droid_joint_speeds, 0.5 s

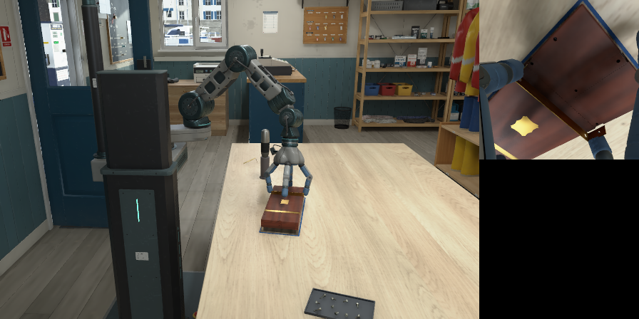R joints 73 35 39 104 15 35 -20, -89 -517 822, -21 3 -98, -13 -99 -1, 107, tips 0 -62 157, 108 0 150, 0 64 157, -108 0 150. Torso joints 588. Base. Camera -1498 -456 1374, 95 8 -30, 8 -100 -1

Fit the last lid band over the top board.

[-0.02, -0.01, -0.05, -0.08, 0.03, 0.16, 0.15, 0.43, 0.000, 0.000, 0.000, -0.002, 0.000, 0.001, 0.000, 0.000, 0.000, 0.002, 0.000, 0.001, 0.000, 0.000, 0.000, 0.000]
